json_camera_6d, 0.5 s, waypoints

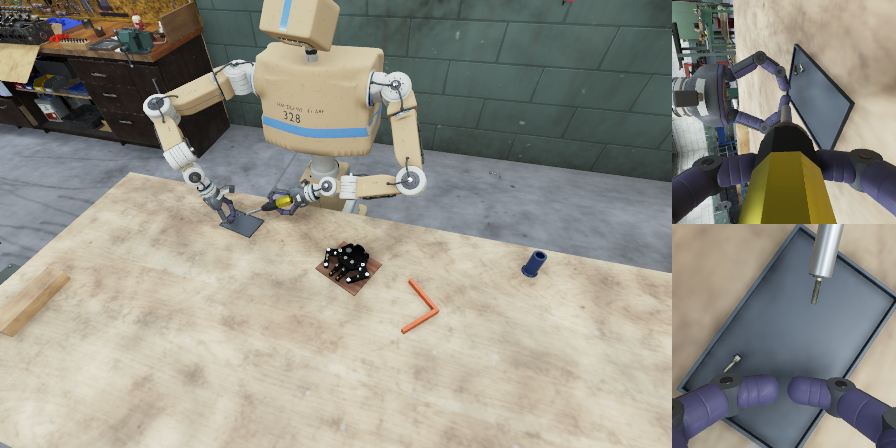R -393 -19 1259, 38 64 67, 9 69 -71, 4, tips 0 -11 130, 0 10 131. L -233 -69 1190, -91 24 33, 41 62 67, 28, tips 0 24 130, 0 -20 130. Base. Camera 916, -5 -68 -73
{"right": {"position": [-0.393, -0.019, 1.259], "rotation": [0.921, -0.332, -0.205, 0.092, 0.694, -0.714], "gripper": 0.004, "thumb": [0.000, -0.011, 0.130], "index": [0.000, 0.010, 0.131]}, "left": {"position": [-0.233, -0.069, 1.190], "rotation": [0.047, -0.743, 0.667, 0.410, 0.624, 0.666], "gripper": 0.028, "thumb": [0.000, 0.024, 0.130], "index": [0.000, -0.020, 0.130]}, "base": [0.000, 0.000, 0.000]}

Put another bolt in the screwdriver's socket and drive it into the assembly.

{"right": {"position": [-0.395, -0.025, 1.262], "rotation": [0.526, -0.728, 0.440, 0.786, 0.219, -0.578], "gripper": 0.007, "thumb": [0.000, -0.011, 0.131], "index": [0.000, 0.011, 0.131]}, "left": {"position": [-0.158, -0.049, 1.118], "rotation": [0.050, -0.748, 0.662, 0.637, 0.534, 0.556], "gripper": 0.013, "thumb": [0.000, 0.007, 0.122], "index": [0.000, 0.003, 0.116]}, "base": [0.000, 0.000, 0.000]}
